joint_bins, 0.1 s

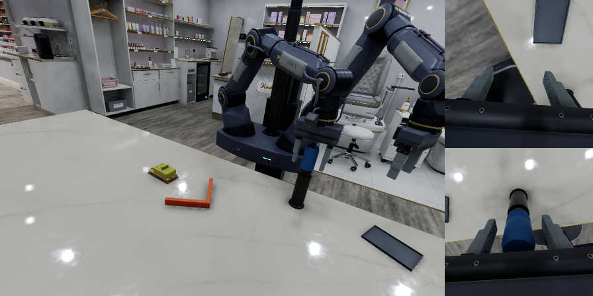R joints -57 62 -3 58 -9 76 62, 386 240 916, 0 0 -100, -7 -100 0, 66. L joints -4 1 -41 105 -17 63 29, 304 461 932, 1 0 -100, 87 -50 1, 74. Torso joints 431. Base. Camera 979 283 1192, -79 -44 -43, -52 85 8

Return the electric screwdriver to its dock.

127 126 128 121 128 137 127 154 128 128 128 128 128 128 128 171 128 128 128 128
